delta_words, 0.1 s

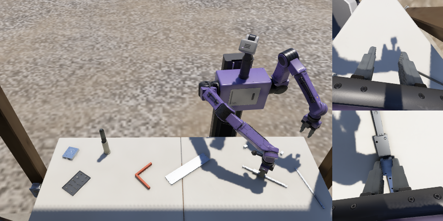R 566 1461 942, 0 100 0, 53 0 85, 20. L 847 1305 1131, 0 100 0, 56 0 -83, 44. Base. Camera 1486, -1 70 72, 100 2 0

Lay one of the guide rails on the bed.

R left 17 up 38 away 2 cw 5 close 20 L away 1 B500500500
